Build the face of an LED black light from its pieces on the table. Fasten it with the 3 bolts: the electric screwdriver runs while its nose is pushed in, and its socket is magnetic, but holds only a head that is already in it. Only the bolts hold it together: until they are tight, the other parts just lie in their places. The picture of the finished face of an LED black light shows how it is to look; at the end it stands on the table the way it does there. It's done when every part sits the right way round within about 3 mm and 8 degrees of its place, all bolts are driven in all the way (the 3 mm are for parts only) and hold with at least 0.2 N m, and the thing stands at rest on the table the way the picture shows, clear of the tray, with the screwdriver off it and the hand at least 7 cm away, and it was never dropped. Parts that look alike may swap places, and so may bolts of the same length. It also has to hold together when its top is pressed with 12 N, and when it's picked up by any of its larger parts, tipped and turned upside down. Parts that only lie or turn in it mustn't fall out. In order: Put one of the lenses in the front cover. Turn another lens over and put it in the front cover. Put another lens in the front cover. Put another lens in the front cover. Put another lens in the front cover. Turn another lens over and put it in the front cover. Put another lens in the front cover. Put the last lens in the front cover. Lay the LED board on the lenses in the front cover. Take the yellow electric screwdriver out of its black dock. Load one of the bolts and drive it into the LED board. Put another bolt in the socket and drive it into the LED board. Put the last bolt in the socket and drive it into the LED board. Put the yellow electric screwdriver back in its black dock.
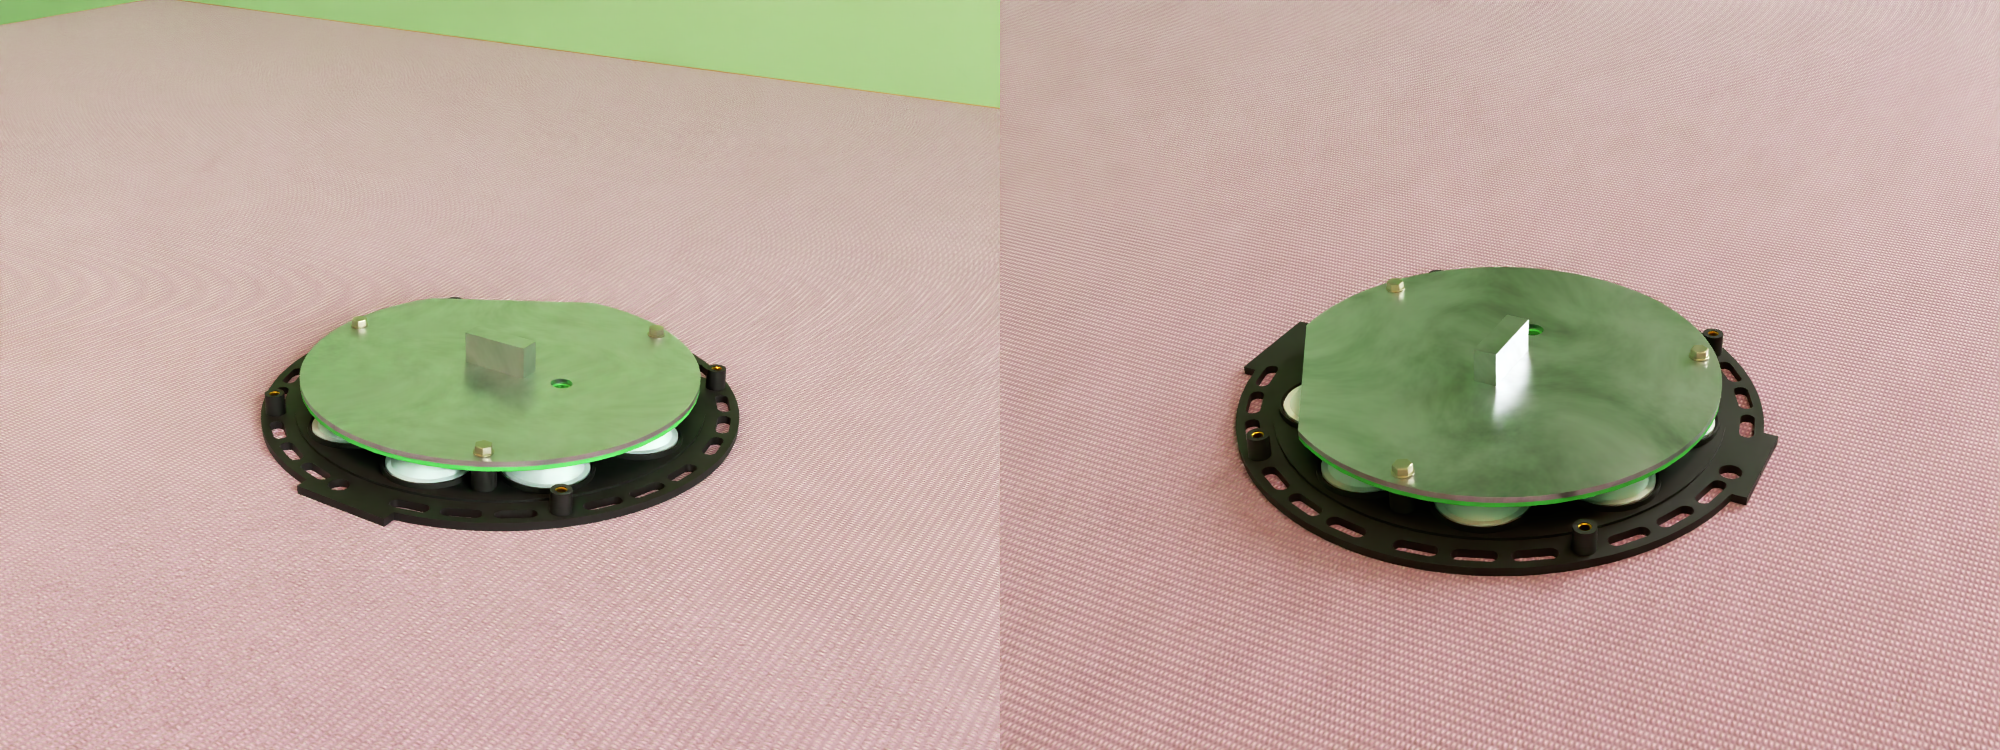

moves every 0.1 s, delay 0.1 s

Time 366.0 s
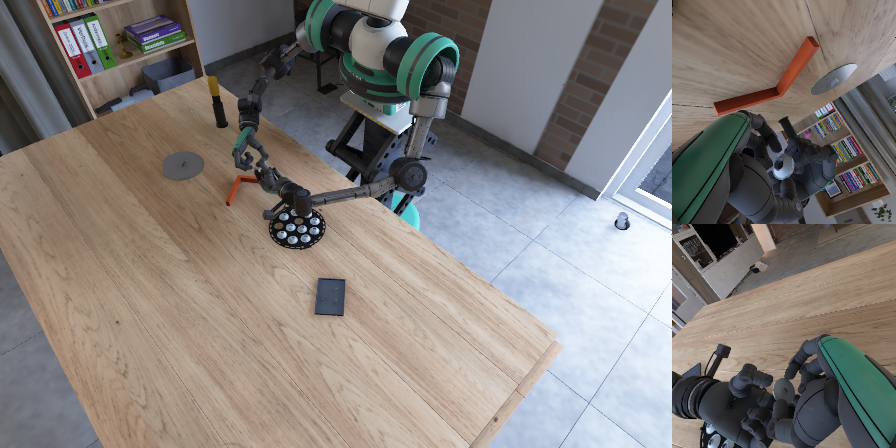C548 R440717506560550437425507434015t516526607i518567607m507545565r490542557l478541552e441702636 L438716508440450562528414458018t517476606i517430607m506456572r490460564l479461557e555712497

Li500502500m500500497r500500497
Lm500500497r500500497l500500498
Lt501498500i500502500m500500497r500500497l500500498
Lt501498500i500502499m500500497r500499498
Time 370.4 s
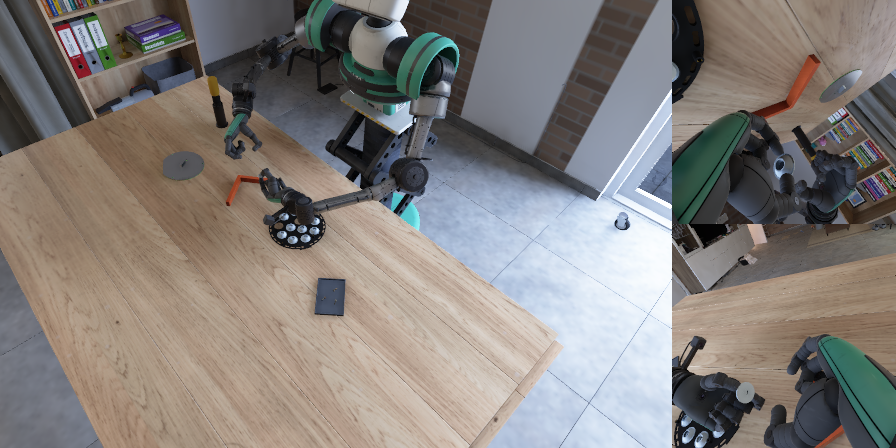C548 R430713517551567445423506437025t517520607i516574607m507544574r490540566l479539559e435690644 L443720502448460576529409471013t517472606i518433608m506455565r490458557l479459552e553708492

R481493527515501512500 L502502490483508504500
R480492528514501512500 L503502491483508505500
R481493528514501512500 L503502492484509505500
R482493527515501512500 L502502492484509504500
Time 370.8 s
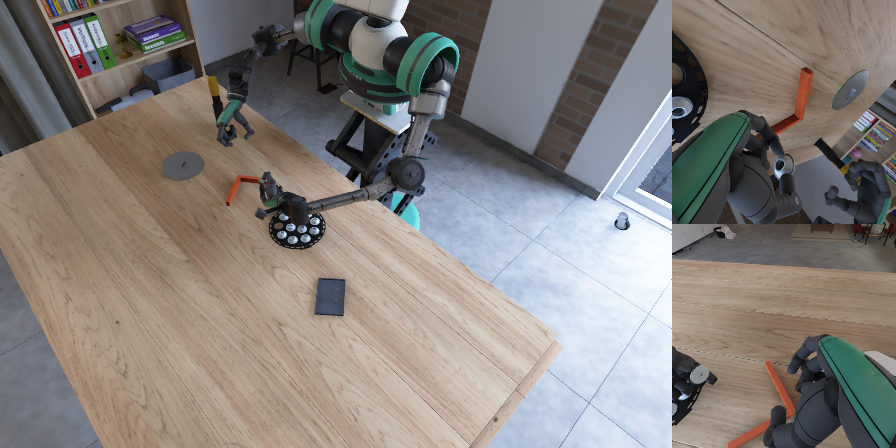C548 R421711530535585460421505439026t517519607i516575607m507544574r490540566l478539560e432681649 L445722498460478589533406491013t517472606i518433608m506455565r490458557l479459552e550703487

R484493524515501512500 L502502492483508504500
R486493522515501512500 L503502491483508504500
R486495521515501512500 L503502492483508504500
R485495521514501512500 L502502492483508504500
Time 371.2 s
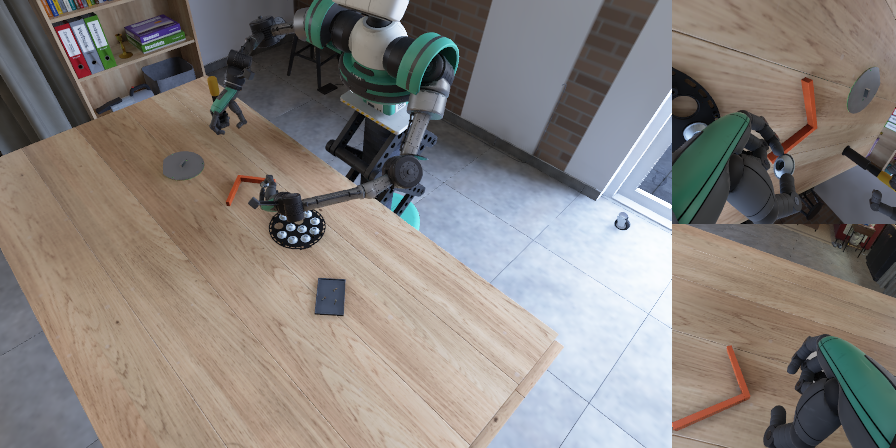C548 R414708541518596480419503442026t517519607i516575607m507544574r490540566l478539560e431676650 L446724494473499596538408510013t517472606i518433608m506455565r490458557l479459552e548699484

R486495519513500511500 L503503492484508504500
R488496517511500509500 L503503492484508504500
R491498513508501507500 L503503492484508505500e501490492
R495499508505501504500 L503503493483508505500
